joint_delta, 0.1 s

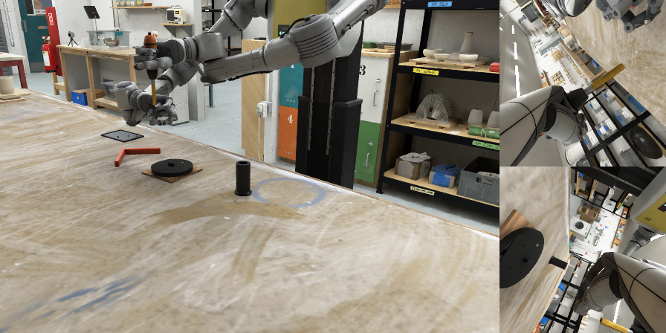R joints 28 38 -40 69 -42 68 -3, 621 -114 158, 57 79 -21, -80 60 7, 0, tips 19 45 122, 20 56 123, 7 49 67, -11 47 60. L joints 69 25 -87 98 -19 -74 13, 714 -66 334, 93 37 -7, -37 93 5, 0, tips 22 -64 115, 22 -41 73, 6 -40 73, -10 -37 67. Torso joints 782. Base. Camera 1307 857 457, -69 -63 -35, -67 74 1

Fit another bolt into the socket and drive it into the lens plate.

Rt501506497i501495497m500499501r500500500 L487485494507487478499500t502493495i501492486m500491491r499492492 B500500500
